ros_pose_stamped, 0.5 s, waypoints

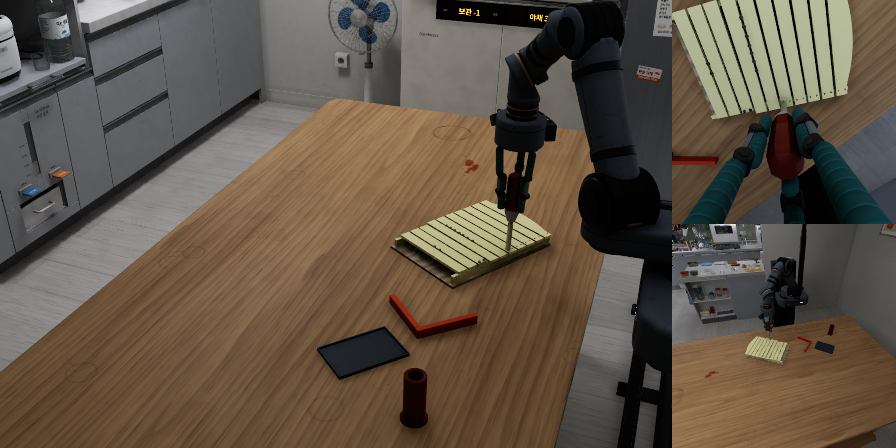R 432 -269 151, 0 -1 -100, -5 -100 0, 33. Base. Camera 192 1249 945, 34 -80 -49, -92 -39 -2
pose: {position: {x: 0.4322, y: -0.2688, z: 0.1510}, orientation: {x: 1.000, y: -0.025, z: 0.002, w: 0.003}}
gripper: {position: 0.0326}
base: {forward: 0.0000, left: 0.0000, turn_left: 0.000}

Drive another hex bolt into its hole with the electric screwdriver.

pose: {position: {x: 0.4322, y: -0.2688, z: 0.1439}, orientation: {x: 1.000, y: -0.025, z: 0.001, w: 0.002}}
gripper: {position: 0.0198}
base: {forward: 0.0000, left: 0.0002, turn_left: 0.000}
